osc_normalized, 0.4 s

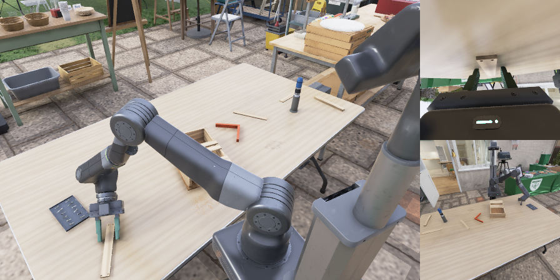R 356 437 776, -75 21 -63, -27 -96 0, 48. Base. Camera -320 372 1645, 71 -35 -61, -44 -90 0

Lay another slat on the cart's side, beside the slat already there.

[0.000, 0.000, 0.000, 0.001, -0.011, 0.000, 0.96, 0.000, 0.000, 0.000]
